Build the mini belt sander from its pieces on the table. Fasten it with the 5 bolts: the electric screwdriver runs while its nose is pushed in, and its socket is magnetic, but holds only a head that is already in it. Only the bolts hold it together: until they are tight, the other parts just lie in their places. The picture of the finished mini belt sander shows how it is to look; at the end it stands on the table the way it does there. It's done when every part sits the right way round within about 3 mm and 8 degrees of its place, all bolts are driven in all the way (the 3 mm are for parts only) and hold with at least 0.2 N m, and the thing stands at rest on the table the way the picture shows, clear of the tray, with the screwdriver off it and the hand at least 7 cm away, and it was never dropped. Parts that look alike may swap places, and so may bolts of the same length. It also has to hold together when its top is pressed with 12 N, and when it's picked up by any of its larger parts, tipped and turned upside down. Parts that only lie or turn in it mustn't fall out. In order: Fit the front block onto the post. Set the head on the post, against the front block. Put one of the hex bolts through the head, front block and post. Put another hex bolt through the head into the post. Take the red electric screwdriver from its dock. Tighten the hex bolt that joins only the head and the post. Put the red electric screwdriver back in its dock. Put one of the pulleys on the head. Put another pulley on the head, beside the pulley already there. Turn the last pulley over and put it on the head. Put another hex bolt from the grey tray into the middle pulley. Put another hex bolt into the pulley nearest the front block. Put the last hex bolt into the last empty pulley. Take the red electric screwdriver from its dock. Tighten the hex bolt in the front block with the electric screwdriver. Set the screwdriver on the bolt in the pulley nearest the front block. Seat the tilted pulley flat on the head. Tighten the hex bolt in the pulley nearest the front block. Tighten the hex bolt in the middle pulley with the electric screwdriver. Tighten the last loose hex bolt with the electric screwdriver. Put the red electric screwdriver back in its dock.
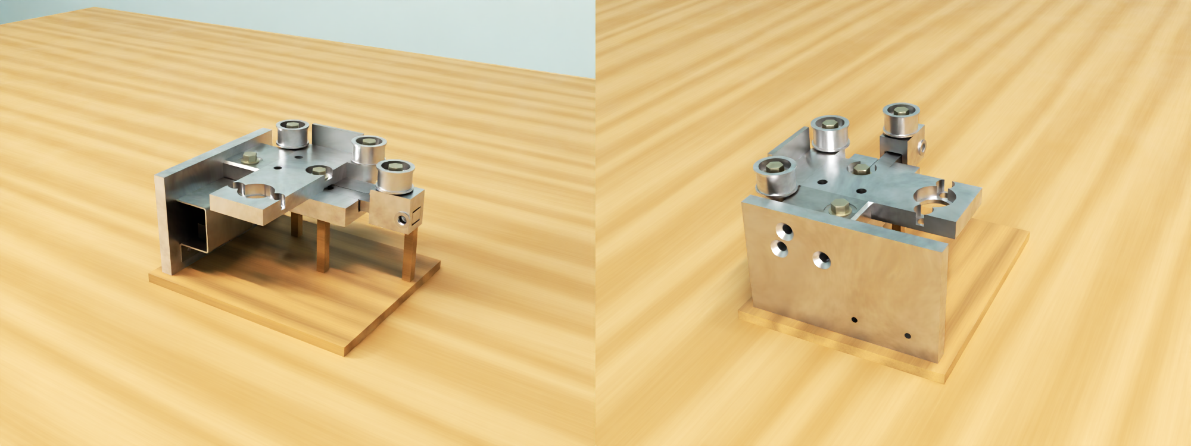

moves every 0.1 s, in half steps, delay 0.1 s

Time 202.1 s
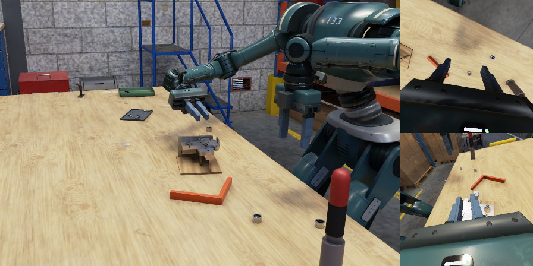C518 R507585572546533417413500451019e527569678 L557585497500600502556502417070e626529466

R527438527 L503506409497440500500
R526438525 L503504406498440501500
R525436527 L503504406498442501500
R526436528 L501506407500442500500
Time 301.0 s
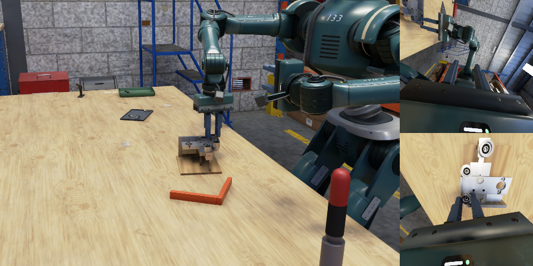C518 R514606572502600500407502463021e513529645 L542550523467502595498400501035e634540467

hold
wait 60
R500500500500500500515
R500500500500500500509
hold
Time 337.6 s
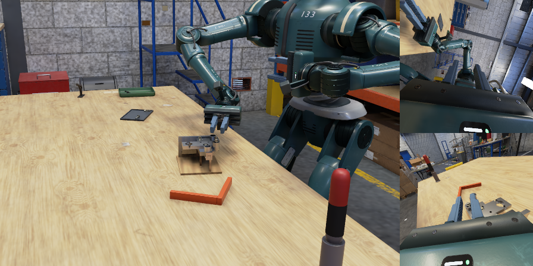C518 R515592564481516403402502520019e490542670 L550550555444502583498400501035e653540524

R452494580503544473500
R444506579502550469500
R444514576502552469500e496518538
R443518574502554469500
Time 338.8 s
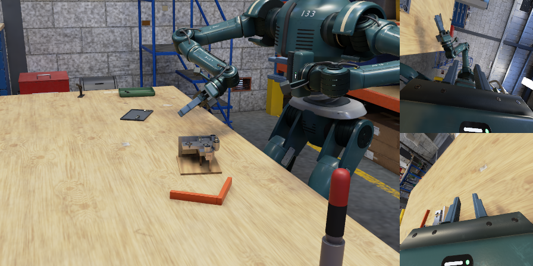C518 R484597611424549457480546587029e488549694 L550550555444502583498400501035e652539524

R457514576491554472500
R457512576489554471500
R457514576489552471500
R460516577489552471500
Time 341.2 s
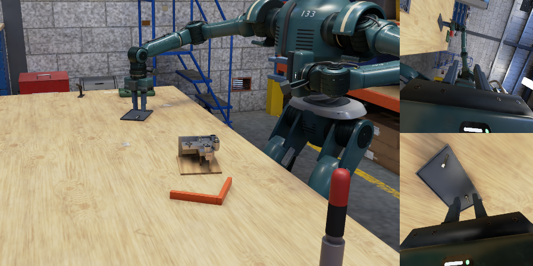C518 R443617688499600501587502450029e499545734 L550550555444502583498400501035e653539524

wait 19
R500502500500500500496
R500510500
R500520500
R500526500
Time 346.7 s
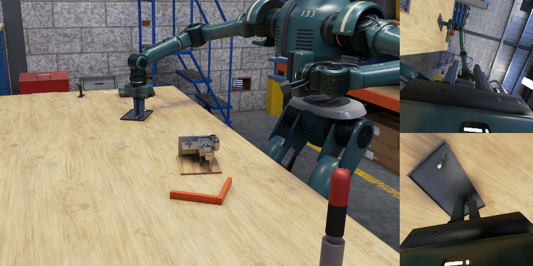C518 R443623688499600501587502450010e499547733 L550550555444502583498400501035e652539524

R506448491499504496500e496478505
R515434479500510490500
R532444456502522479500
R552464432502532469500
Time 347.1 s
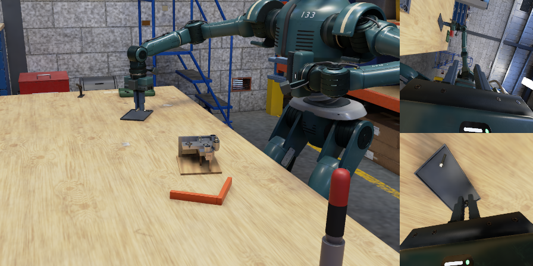C518 R445612686503600501584498446010e497544732 L550550555444502583498400501035e653540524

R561480418502538462500
R562484412502540462500
R563484409502542462500
R563484409502540462500
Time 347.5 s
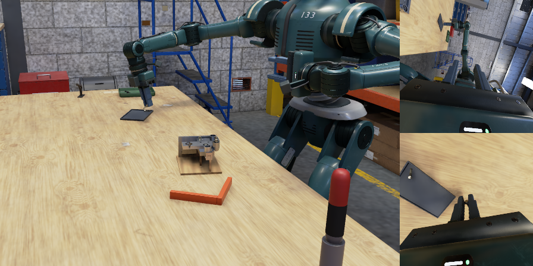C518 R457608671526597498566481428010e494546724 L550550555444502583498400501035e653540524

R561484408500540460500e487514448
R560484409500540460500
R560484409502542462500
R563484409502542462500
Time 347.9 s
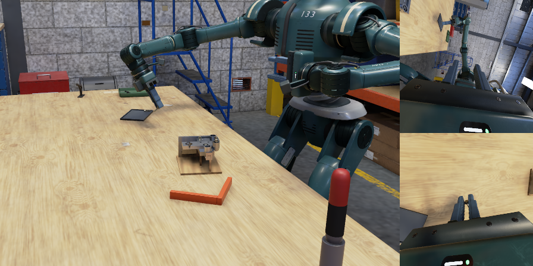C518 R471603649553584487531466411010e490551711 L550550555444502583498400501035e653540524

R560482409502540462500
R555482410502540462500
R554482408500542460500e503522478
R555484410500542460500
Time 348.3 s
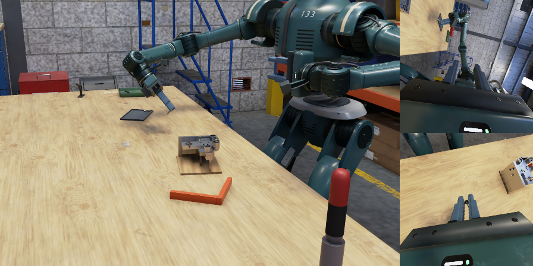C518 R484599629567568470494464407010e491556705 L550550555444502583498400501035e653540524

R553482409502542462500
R553480409500540463500
R551478408500542463500
R553482407502540462500e512528489
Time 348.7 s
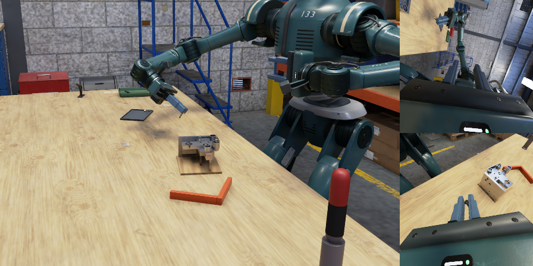C518 R493595612572551452462471412010e492561702 L550550555444502583498400501035e653540524

R553482407502542462500
R553482409500542463500
R552480412500542463500
R548482413500540463500
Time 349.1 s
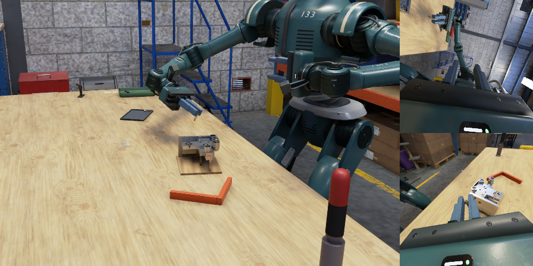C518 R504591592566532432432486428010e495567700 L550550555444502583498400501035e653540524

R544486418501538464500
R538494430502534469500
R522514456501522482500
R507532480500512493500e513518491
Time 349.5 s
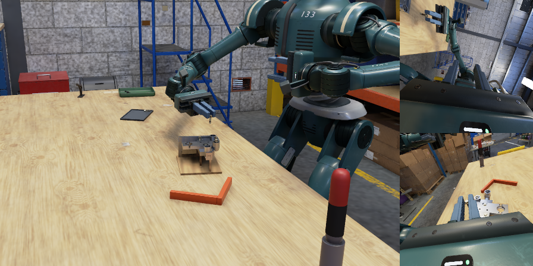C518 R513588574551516415414509450010e499575694 L550550555444502583498400501035e653540524

R501534494499504498500
R500526497
R500514500
hold
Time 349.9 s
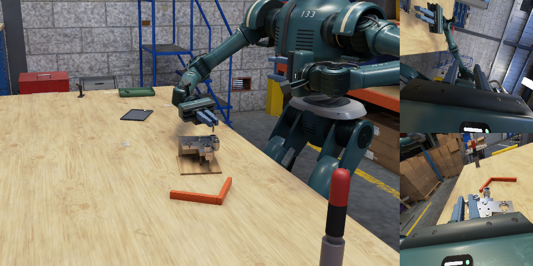C518 R514594572549515414413510452010e501578693 L550550555444502583498400501035e653540524

hold
hold
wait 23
R499502498
R499508498
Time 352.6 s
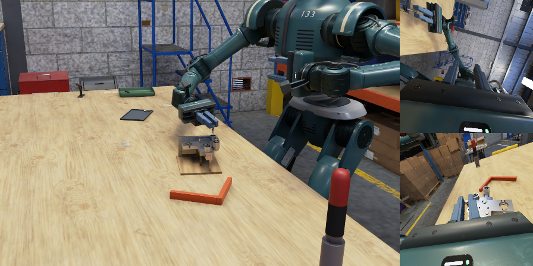C518 R513595573549515414413510452010e501578693 L550550555444502583498400501035e653540524

R499510498
R499512498
R499510498
R499508498
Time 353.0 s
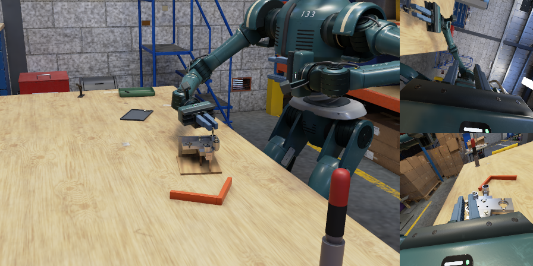C518 R513597572549515414413510452010e502579693 L550550555444502583498400501035e653540524

R500504500
R500504500
R500508500
R500512500
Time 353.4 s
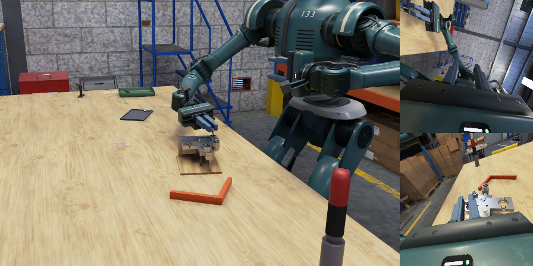C518 R513597572549515414413510452010e503579692 L550550555444502583498400501035e653540524

R500500500
hold
hold
hold
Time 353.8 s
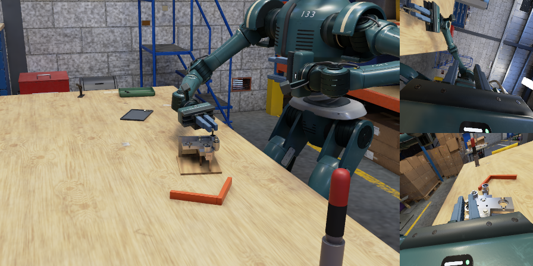C518 R513597572549515414413510452010e502579692 L550550555444502583498400501035e653540524

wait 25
R500502500
hold
hold
R501504502
R501502502
hold
hold
hold
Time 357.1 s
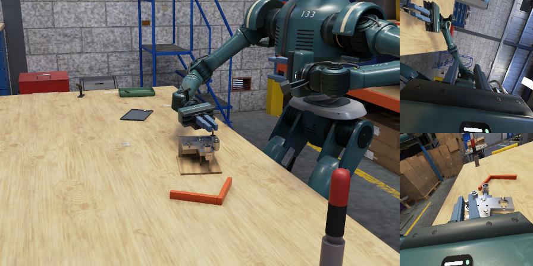C518 R513597572549515414413510452010e503579693 L550550555444502583498400501035e653540524

hold
hold
Re516518498
hold
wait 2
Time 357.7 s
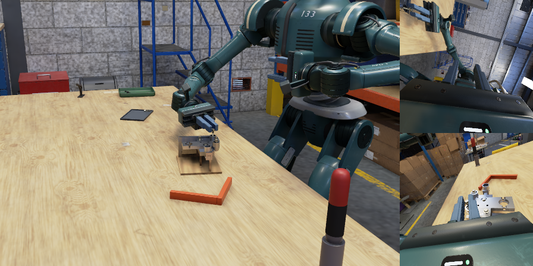C518 R513597572549515414413510452010e505581692 L550550555444502583498400501035e653540524

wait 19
R502502499
hold
hold
R503502500
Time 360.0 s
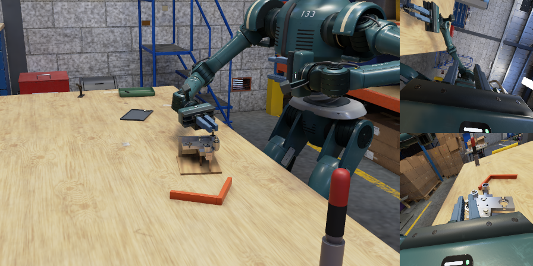C518 R514598572549515414413510452010e505582692 L550550555444502583498400501035e653540524

hold
R503502500
R502502499
hold
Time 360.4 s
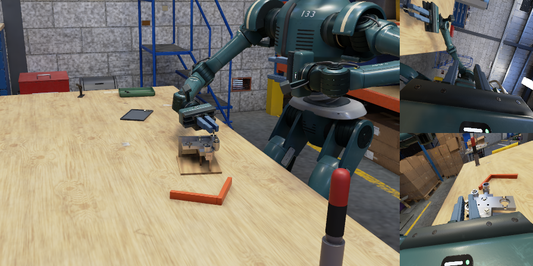C518 R514598572549515414413510452010e505582692 L550550555444502583498400501035e653540524

hold
hold
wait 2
Re520524497
hold
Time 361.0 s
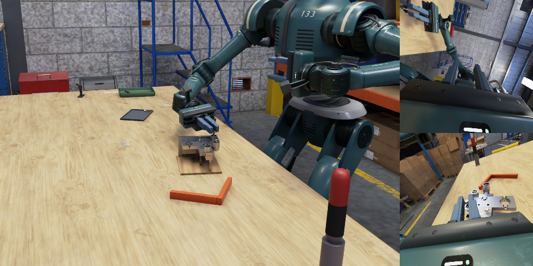C518 R514598572549515414413510452010e505582692 L550550555444502583498400501035e653540524

hold
R497500500
R496504501
R497506500
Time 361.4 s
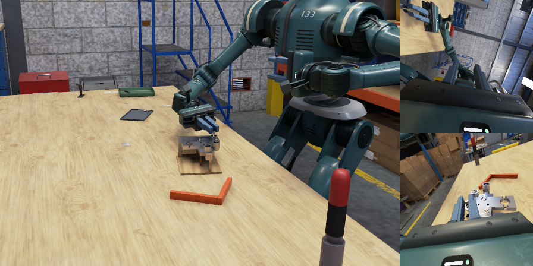C518 R514598572549515414413510452010e508585692 L550550555444502583498400501035e653540524

R497508500502500499500
R499506498
hold
hold
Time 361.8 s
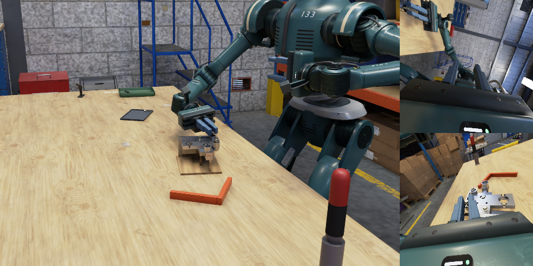C518 R514600572549516414413510452010e508585691 L550550555444502583498400501035e653540524

hold
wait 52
R500500500500500500514
R500500500500500500509
hold
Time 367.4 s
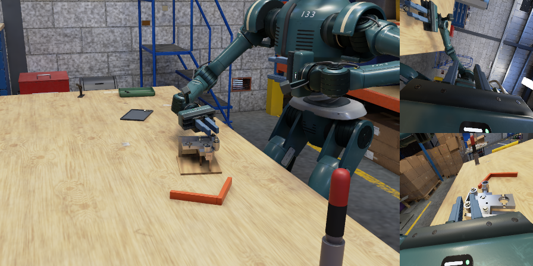C518 R514600572549516414413510452022e508585691 L550550555444502583498400501035e653540524

R500496503
R496488505
R492476513
R487464522
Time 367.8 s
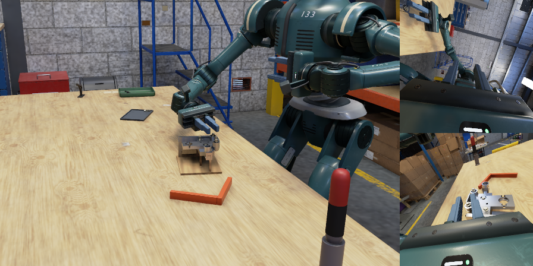C518 R513597573549516414413511452019e507584693 L550550555444502583498400501035e653540524

R484458529
R483460527
R487470522
R492482513
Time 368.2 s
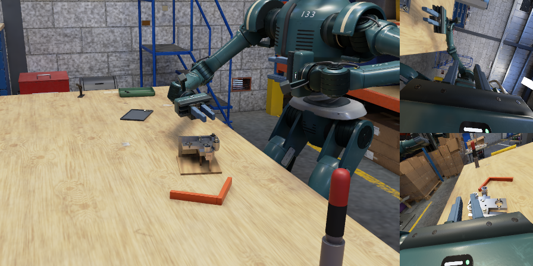C518 R510589579549516414413510452019e504581698 L550550555444502583498400501035e653540524

R495490506
hold
hold
hold
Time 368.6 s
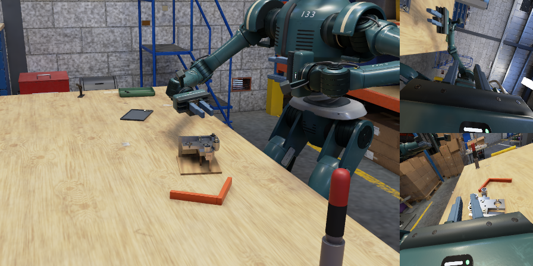C518 R509588579549516414413510452019e504580699 L550550555444502583498400501035e653540524

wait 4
B500497494
B499490481
B497481465
R498500504 B495473452
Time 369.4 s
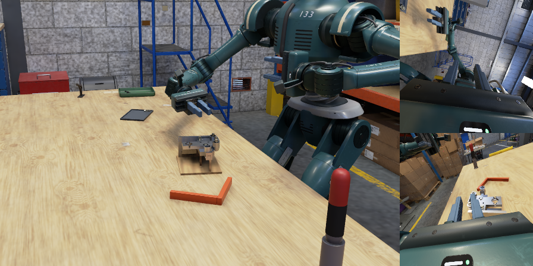C518 R504588587545516412410510457019e504580707 L544550560448502586498400501035e645540526

B495469444
B495469443
B495472448
B496478458
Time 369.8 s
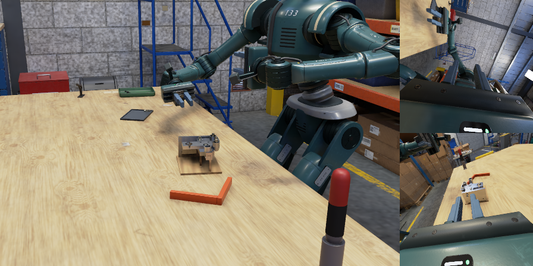C518 R491588613532516406405511470019e508580728 L527550581461502592498400501035e625540531

B498485472
B499493486
B500495489
B501489478
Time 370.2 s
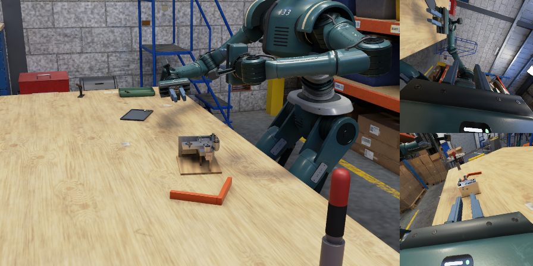C518 R487588627524516404403510477019e513580744 L519550592468502595498400501035e610540536

B503480462
B503472449
B503469443
B503468443
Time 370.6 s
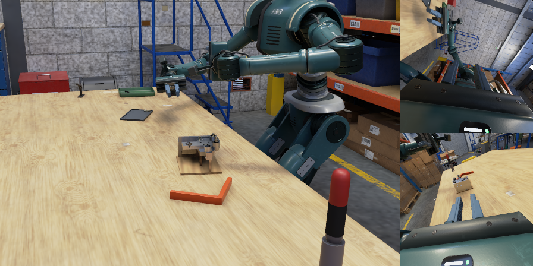C518 R479588648513516402401511488019e517580758 L507550609479502598498400501035e595540542

B503472449
B502479461
B501487475
B501494488
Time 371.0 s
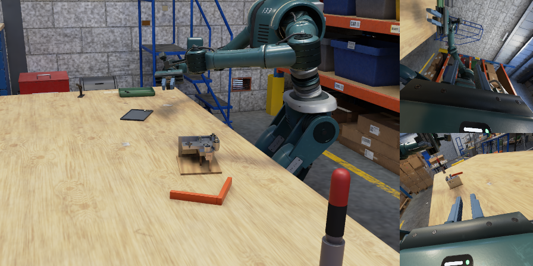C518 R473588674500516401401511501019e526580780 L496550633493502600498400502035e572540554

B503493486
B506486471
B509477453
B511471442
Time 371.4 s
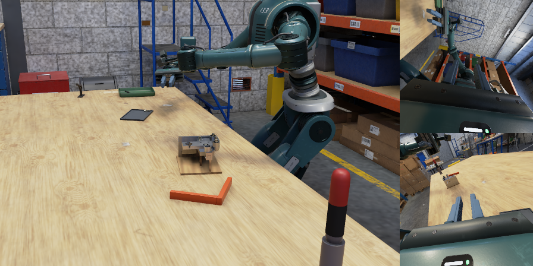C518 R469588689492516402401510510019e532580792 L489550646501502600498400502035e557540563

B511469439
B511470442
B509475452
B506484468
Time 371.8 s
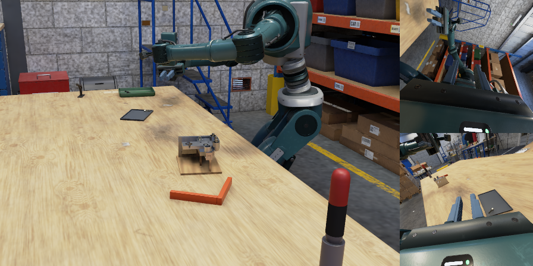C518 R466588722476516404404511526019e545580812 L478550676517502598499400502035e532540583

B502493485
hold
hold
hold
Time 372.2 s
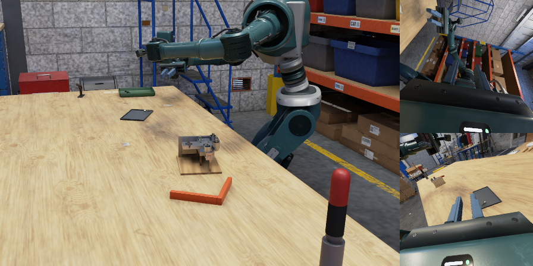C518 R467588726474516405405510528019e547580815 L478550680520502598499400502035e528540586

hold
hold
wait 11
L500500500500500500493
L495508504494498499500
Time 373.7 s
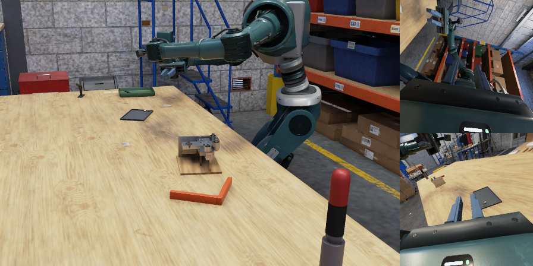C518 R466588726473516405405510528019e547580815 L477550680520502598499400502035e528540586

L490518510487496499500
L481538519474494499500
L469560528460490497500
L460574534449488498500
